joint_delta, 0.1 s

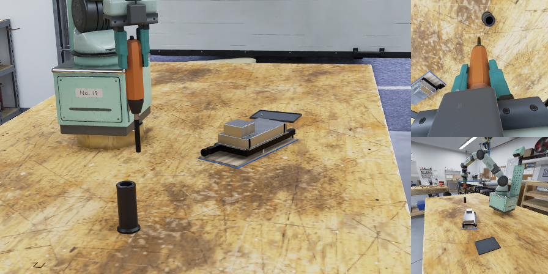R joints 46 37 -27 79 17 68 -22, 250 -522 337, 0 0 -100, -80 -60 0, 32. Camera 637 -1728 570, -19 94 -30, 98 19 -2

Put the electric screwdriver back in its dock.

R545557499412522529517468
